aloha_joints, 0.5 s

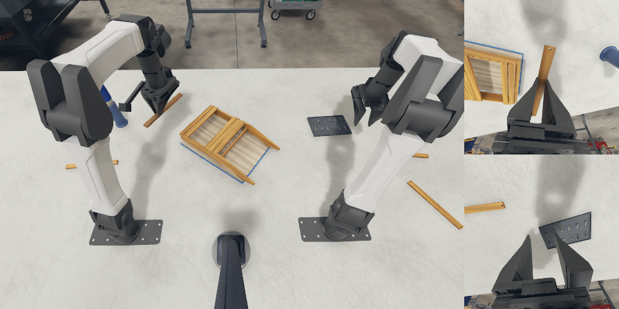R joints -23 25 79 74 89 -20, 378 -449 859, 4 0 -100, 5 100 0, 44. L joints 14 22 73 80 90 -21, 401 232 899, 7 -1 -100, 57 82 3, 15. Camera -90 -1 1392, 55 -1 -84, -2 -100 0
[0.244, 0.389, 1.279, 1.399, 1.576, -0.362, 0.20, -0.402, 0.435, 1.374, 1.296, 1.560, -0.351, 0.59]

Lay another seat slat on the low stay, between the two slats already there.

[0.519, 0.542, 1.070, 1.416, 1.618, -0.124, 0.07, -0.675, 0.384, 1.474, 1.259, 1.556, -0.771, 0.59]
